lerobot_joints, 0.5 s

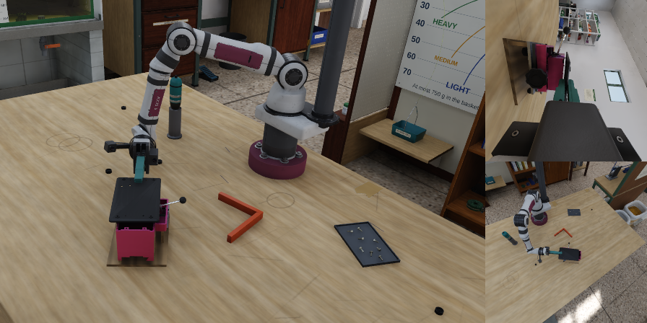R joints 34 70 97 57 109 68, 463 -19 100, 59 81 0, 0 0 100, 5. Camera 973 785 699, -63 -60 -49, -72 68 9
{"j1.pos": 34.0, "j2.pos": 69.8, "j3.pos": 97.1, "j4.pos": 57.3, "j5.pos": 108.7, "j6.pos": 68.0, "grip.pos": 6}

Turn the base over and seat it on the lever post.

{"j1.pos": 34.0, "j2.pos": 62.0, "j3.pos": 101.7, "j4.pos": 57.0, "j5.pos": 108.9, "j6.pos": 45.5, "grip.pos": 0}
